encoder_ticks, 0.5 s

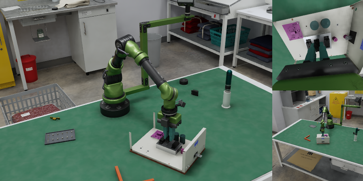R joints 3 36 15 91 -28 65 60, 464 62 79, 0 0 -100, 89 46 0, 17. Camera 1417 -569 905, -79 40 -46, 47 88 -4
2087,2455,2221,3079,1728,2784,2732,17

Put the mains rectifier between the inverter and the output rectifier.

2086,2474,2216,3079,1732,2761,2744,11
